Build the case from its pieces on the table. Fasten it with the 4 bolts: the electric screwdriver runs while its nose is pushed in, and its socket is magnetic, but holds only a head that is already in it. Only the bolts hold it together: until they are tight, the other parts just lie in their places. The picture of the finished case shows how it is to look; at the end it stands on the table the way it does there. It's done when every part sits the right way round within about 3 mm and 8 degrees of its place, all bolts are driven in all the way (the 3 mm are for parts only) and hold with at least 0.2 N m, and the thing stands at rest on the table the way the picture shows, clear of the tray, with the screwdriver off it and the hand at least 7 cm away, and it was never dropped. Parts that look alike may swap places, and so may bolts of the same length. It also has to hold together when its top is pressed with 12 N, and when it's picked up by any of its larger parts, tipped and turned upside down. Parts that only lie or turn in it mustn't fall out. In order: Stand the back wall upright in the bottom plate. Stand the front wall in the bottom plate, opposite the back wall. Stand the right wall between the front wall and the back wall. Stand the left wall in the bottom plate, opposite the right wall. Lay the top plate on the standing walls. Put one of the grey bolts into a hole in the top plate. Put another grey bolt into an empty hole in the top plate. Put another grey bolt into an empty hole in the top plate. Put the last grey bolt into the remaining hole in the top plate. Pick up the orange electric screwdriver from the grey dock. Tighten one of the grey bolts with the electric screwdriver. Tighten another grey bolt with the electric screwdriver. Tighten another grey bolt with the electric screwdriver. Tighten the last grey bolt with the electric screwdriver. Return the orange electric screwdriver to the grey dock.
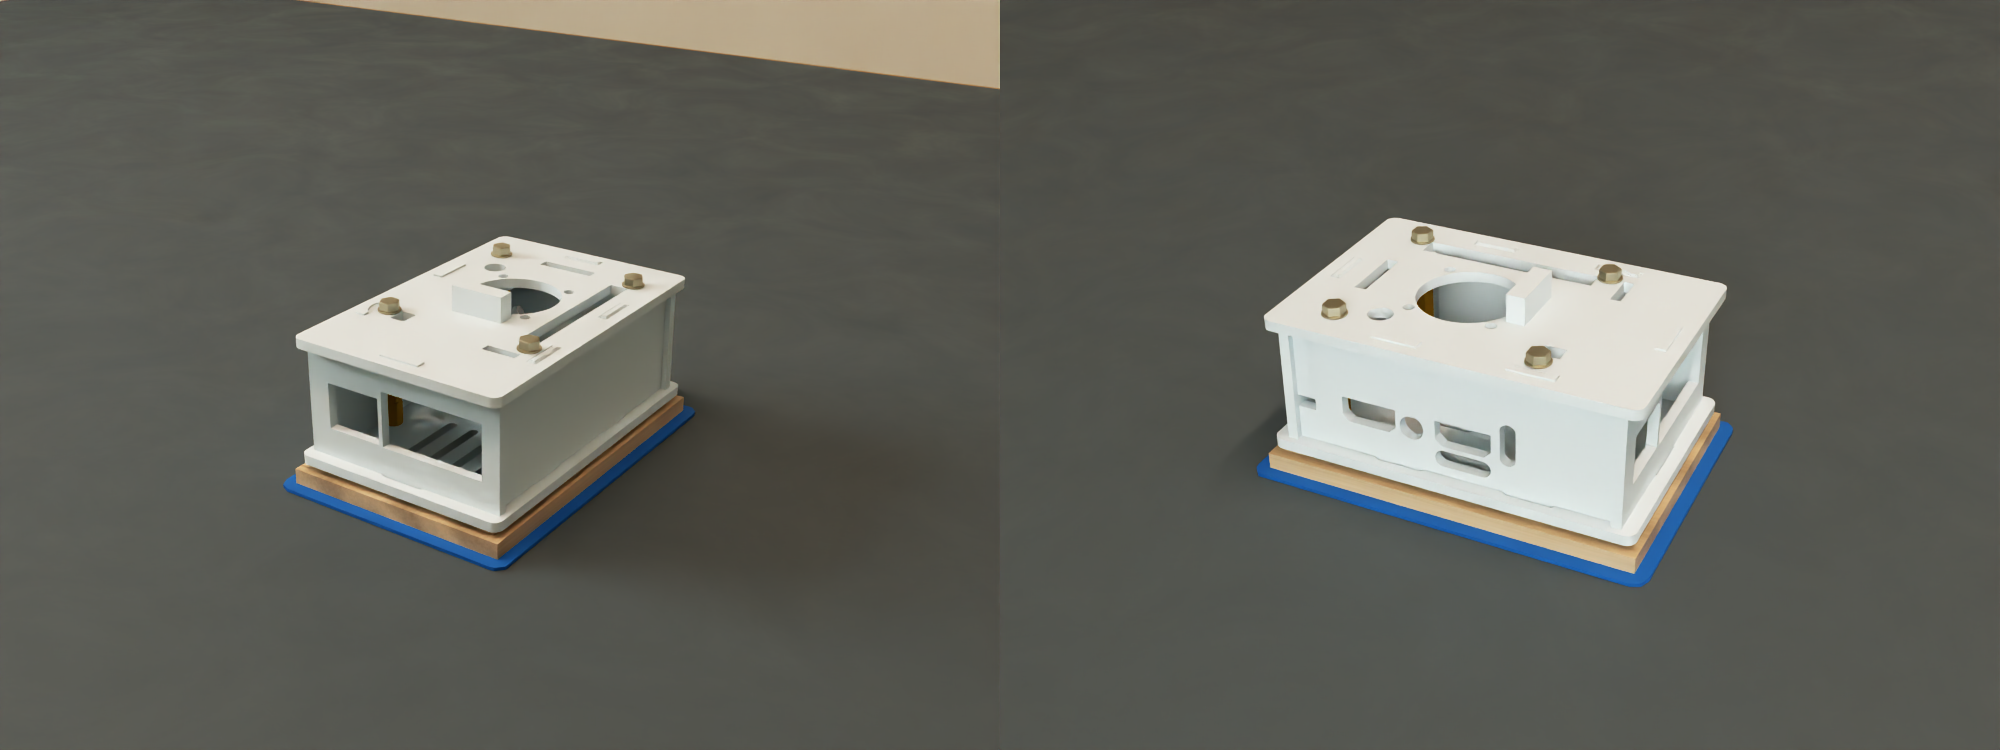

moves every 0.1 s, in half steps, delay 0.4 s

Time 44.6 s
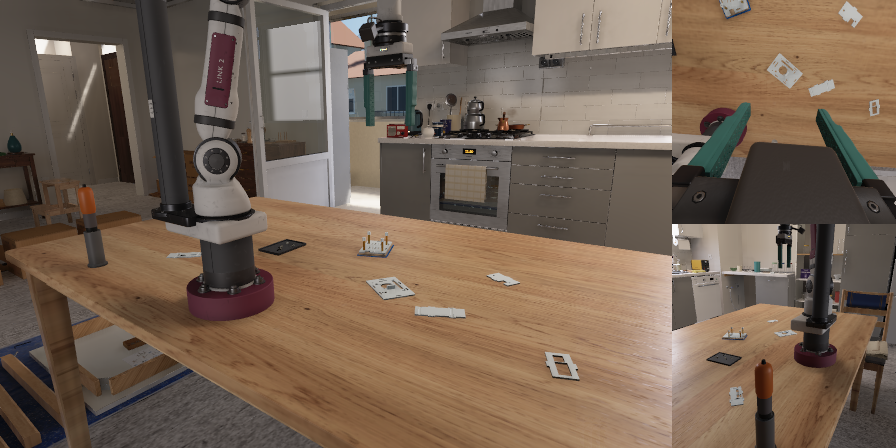C515 R526508480500600500578500437080

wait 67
R501504498
R504514493500496500500
R511530485500492500500
R517550480500488500500
R519560476500486500500
R518558473500486500500
R513546478498490499500
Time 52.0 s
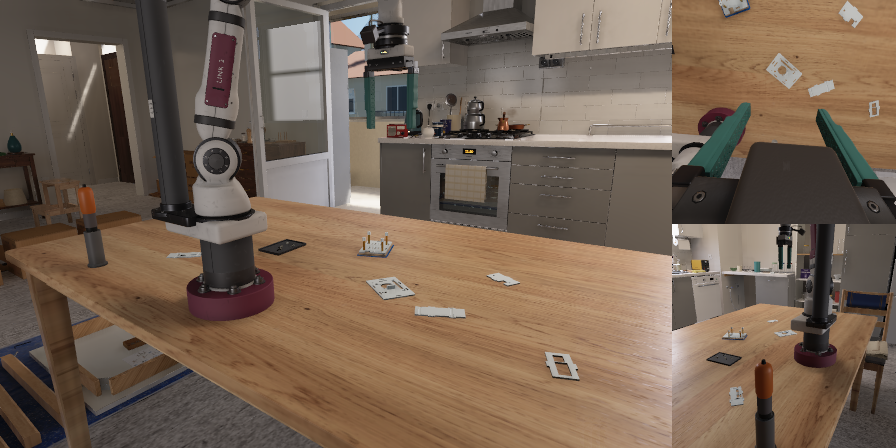C515 R526510479500600500579500439080

R508532486499492497500
R509528489499492497496
R509538484500492500500
R511546481500490500500
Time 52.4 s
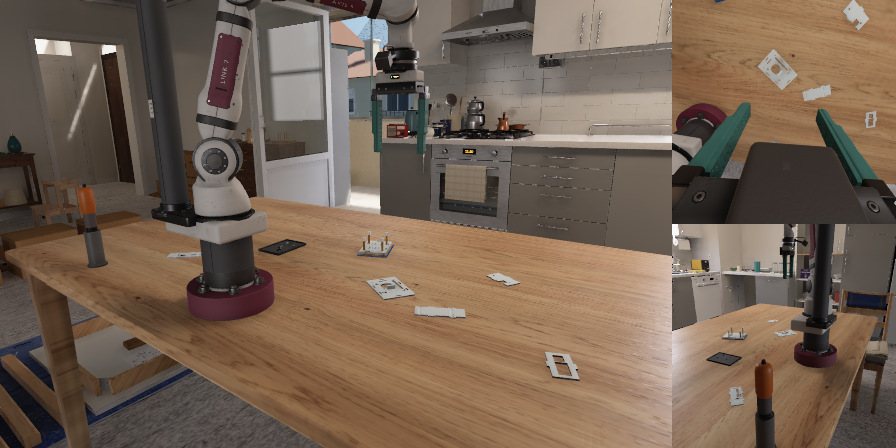C515 R530522473499600500584501446080

R510542483500490500500
R509536484498492499500
R509528489498494499500
R510532487500492500500
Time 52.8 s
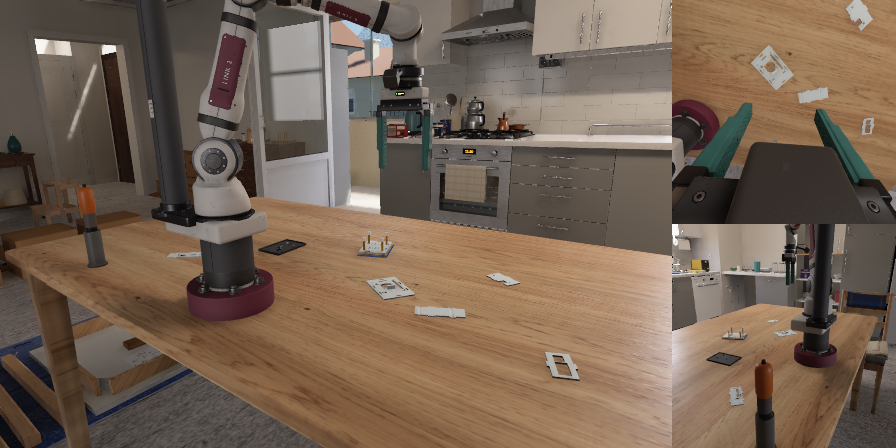C515 R532530470500600500587500451076

R514544480501490498500
R514548480499490497500
R511538485498492499500
R510532487498492499500
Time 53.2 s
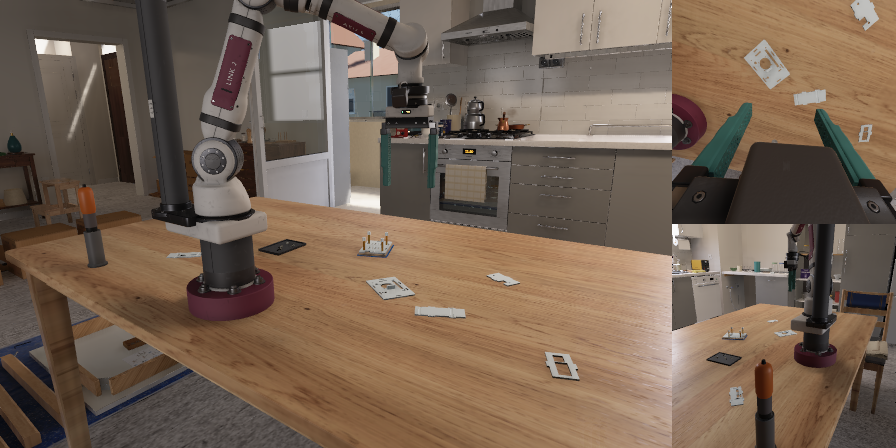C515 R533537467500600500590500457076

R510530487500492500500
R512538484500492500500
R514550480500490500500
R513550482499490497500
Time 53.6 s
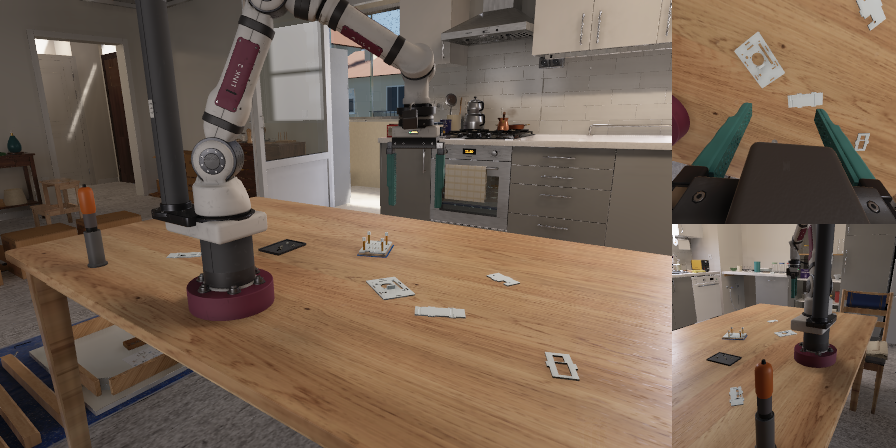C515 R536546464500600500593500463076

R510536487499492497500
R508530491498494499500
R510534487500494500500
R511550481500490500500
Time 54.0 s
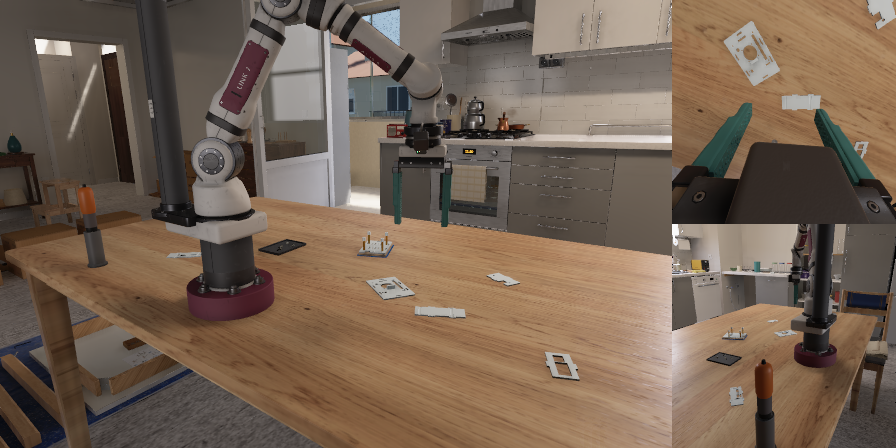C515 R538556460499600500595501470076

R517570475500486500500
R517578475499486497500
R515572479499488497500
R510558487499492497500
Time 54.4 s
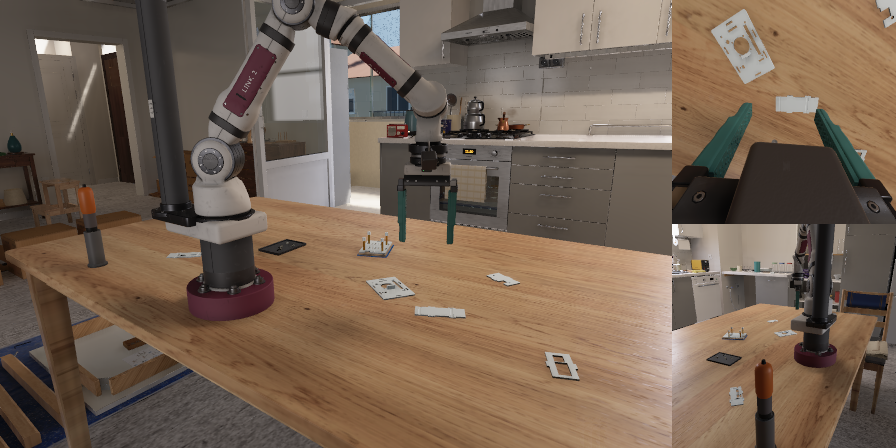C515 R540563457500600500597500475076

R505540496
R500522500
R500508500500500500500
hold
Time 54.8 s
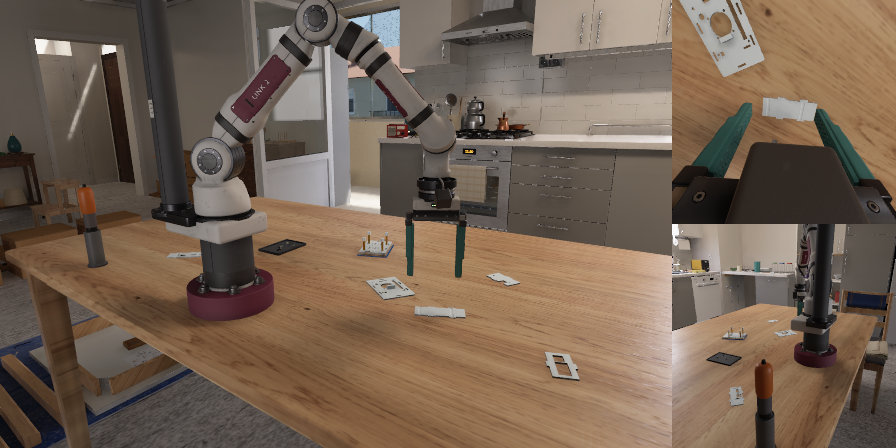C515 R543578453500600500599500484076

hold
hold
hold
hold
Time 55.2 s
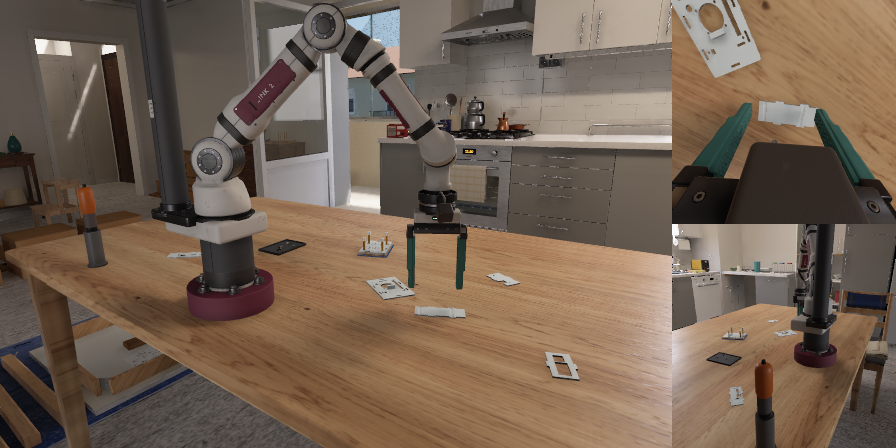C515 R544583452500600500599500485076

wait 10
R500500500500500500496
R503506502498502499500
R507514504497502501487
R513524505495504501500
R518532506493506500500
R513532505493506500497
R507528504
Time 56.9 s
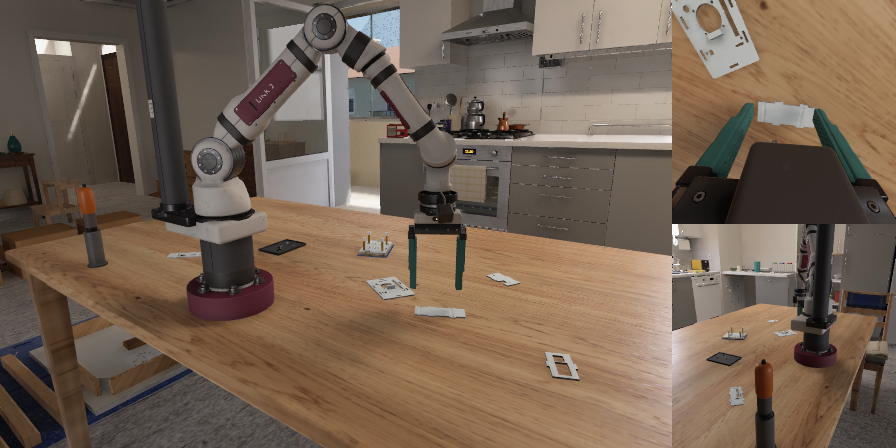C515 R544583453500600499599500484066

R504524500
R502518497
R500510496
R500504493498500499495
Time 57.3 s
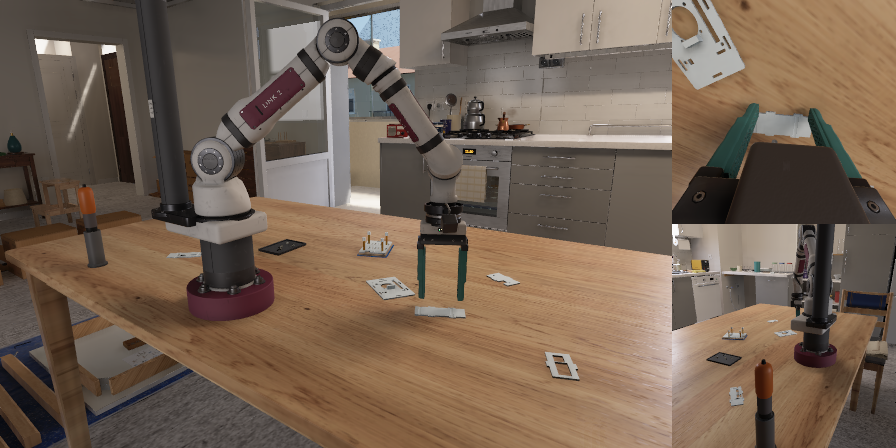C515 R547590454499600495598500480060

R498502492
R499502490500500500496
R499502490
R500502493500500500495
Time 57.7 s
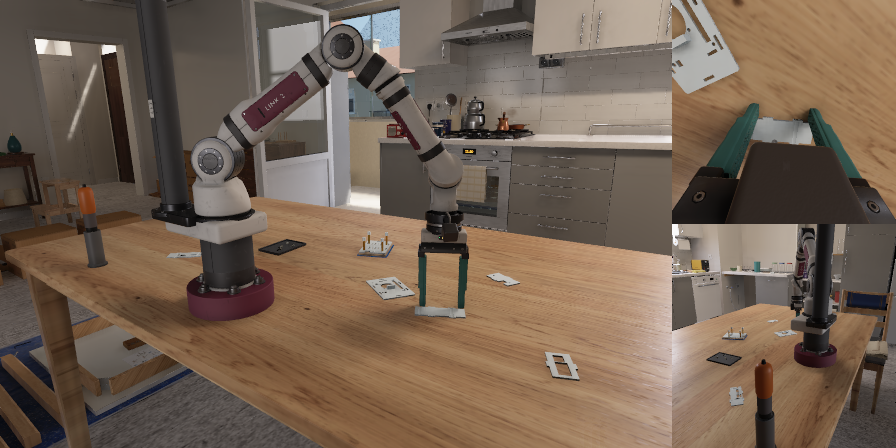C515 R547593453499600495598500480056

R498502492
R498502492
R498502492
R500502493
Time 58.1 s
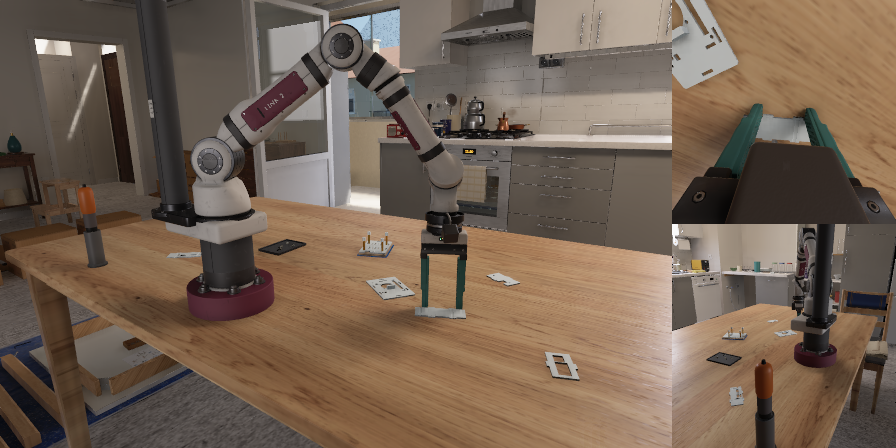C515 R547593451499600495598500480050

hold
hold
hold
hold
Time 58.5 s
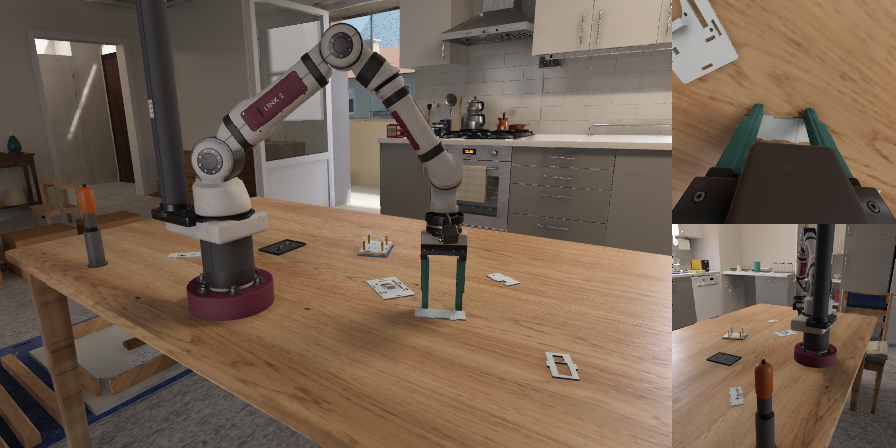C515 R546593450499600495598500480050

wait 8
R500492500
R500480500
R498470503
R498464508499498502500
R496466519499492502500
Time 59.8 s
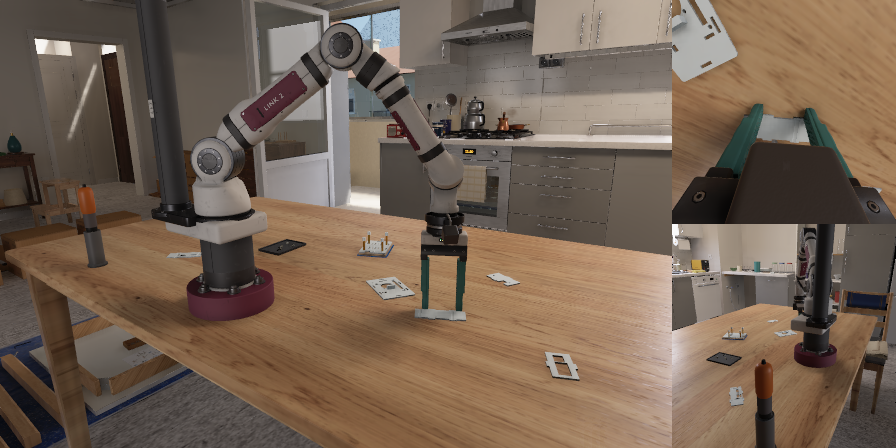C515 R546593450499600495598500480050

R493474533501486503500
R485478554504478505500
R481476572505470507500
R479476580505466507500
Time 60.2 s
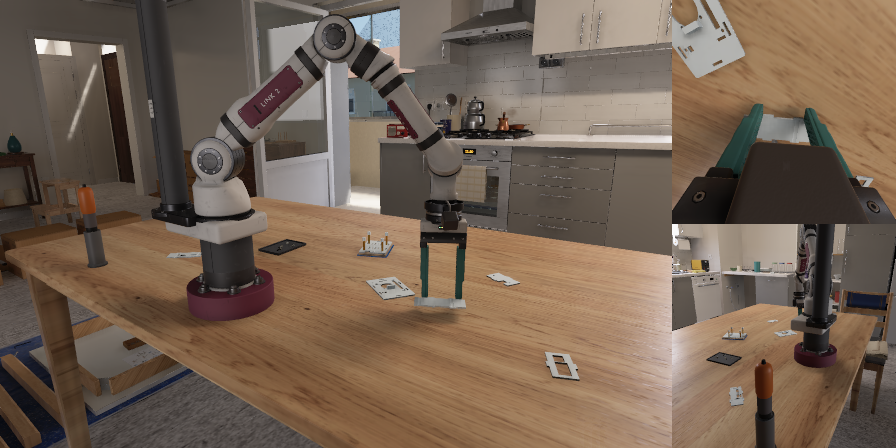C515 R546586451499600494598500481050

R476476577506466506500
R480482562506472506500
R486488545504480505500
R490492538503484502500
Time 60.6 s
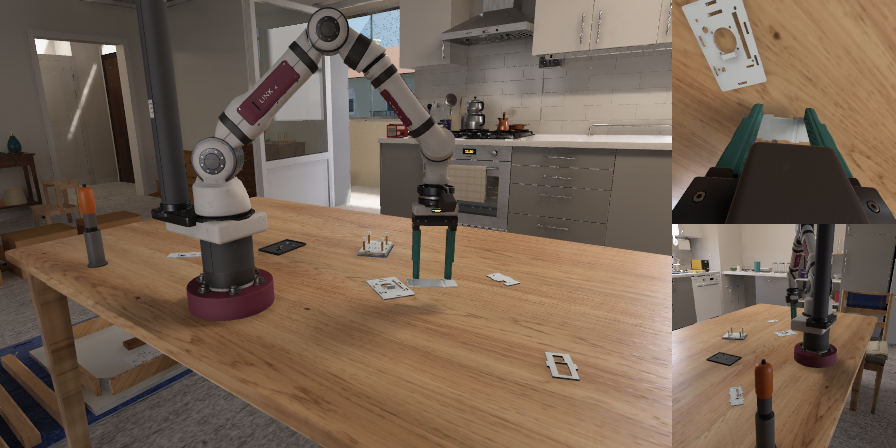C515 R543581463497600495600503499050

R490492541503484502500
R485490554504478505500
R479486564506472506500
R480488558505474503500
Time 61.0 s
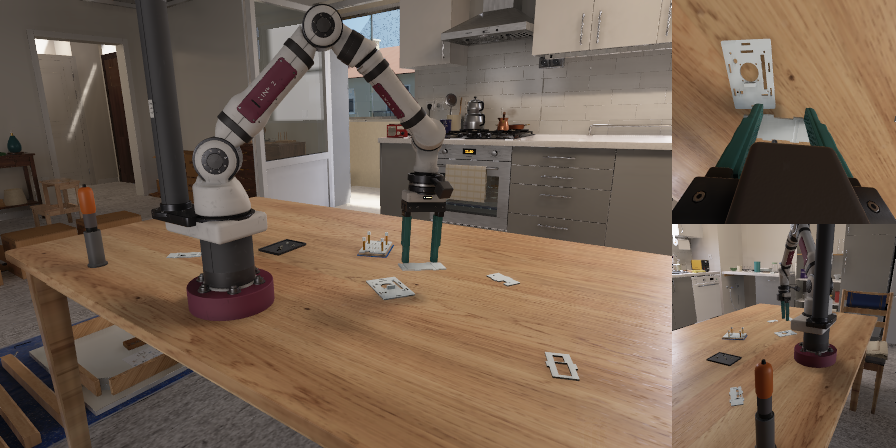C515 R539578474494600497598506518050

R482492543505480503500
R483494537505484503500
R482494538504482505500
R477492551504478505500
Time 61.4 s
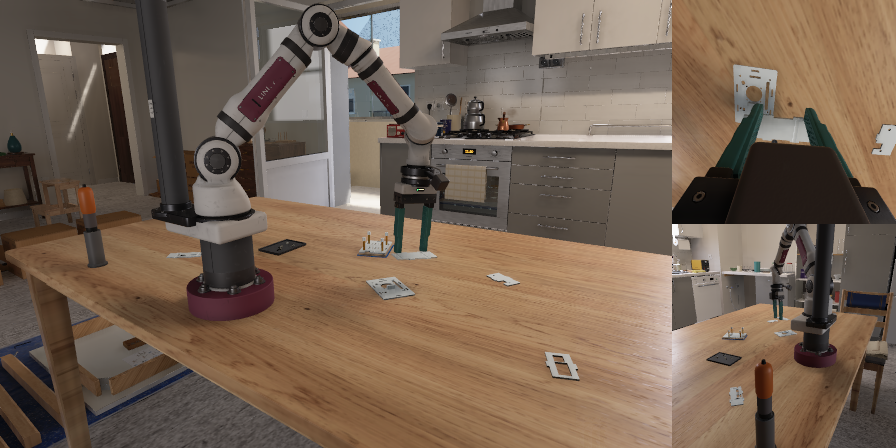C515 R536575486493600498594508534050

R469492565505472503500
R470494559505474503500
R478496545505480503500
R483498537505482503500
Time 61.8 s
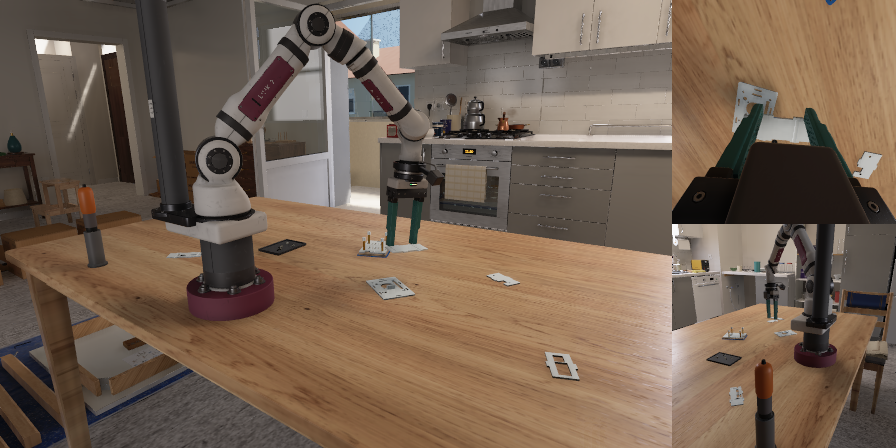C515 R532574494490600499588509547050

R483498537505482503500
R476498549505478503500
R468496563507472504500
R469496558507474504500
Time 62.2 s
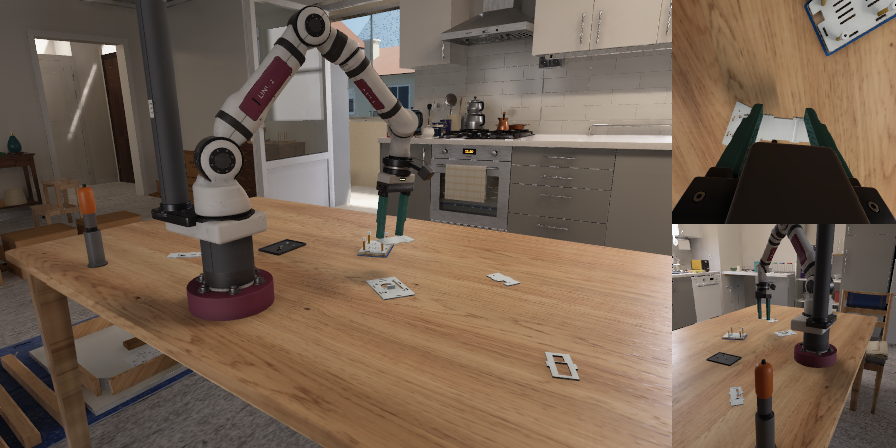C515 R527572505489599500578509562050

R475498543507480504500
R479502536506484501500
R479502536506484501500
R469502549506478501500
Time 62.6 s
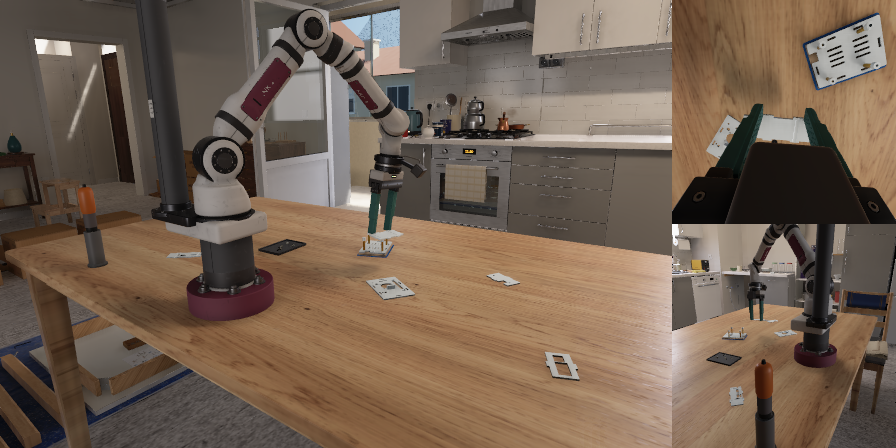C515 R522572516486599501566508575050

R460502565507468504500
R453504572510464503500
R453506572511466504500
R462504557510474503500
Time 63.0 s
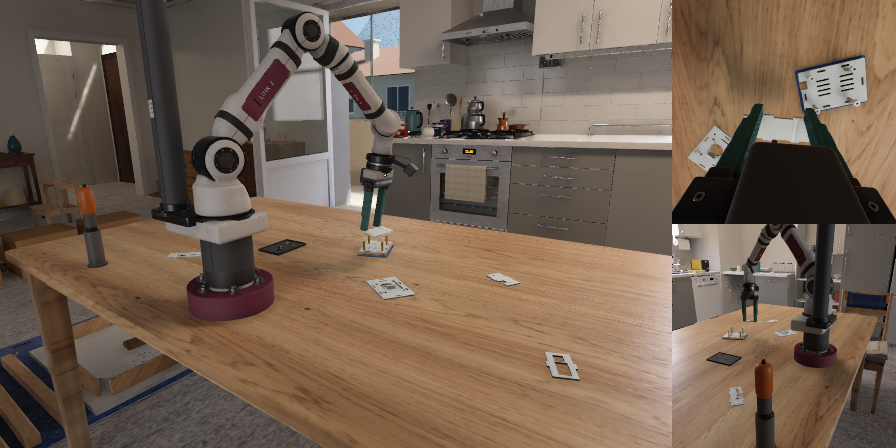C515 R517572524485599503556506583050

R474502536508482502500
R487502518
R497500505502496501500
hold
